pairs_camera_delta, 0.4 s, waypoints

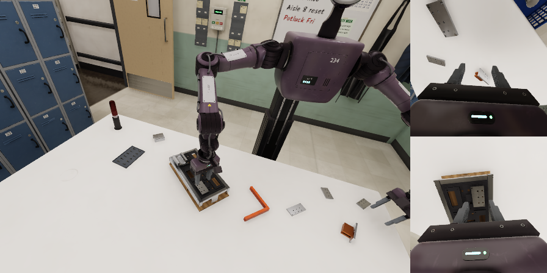R -9 183 796, -11 79 60, -84 25 -48, 46. L 744 330 785, -51 68 53, 18 68 -71, 62. Base. Camera 753, 9 -79 -61

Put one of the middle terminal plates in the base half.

R: position x=+0 y=+1 z=+0 | L: position x=-66 y=+18 z=-17 rotation rx=-7.5 ry=+24.9 rz=+5.9 | base forward=+0 left=+0 turn_left=+0.0
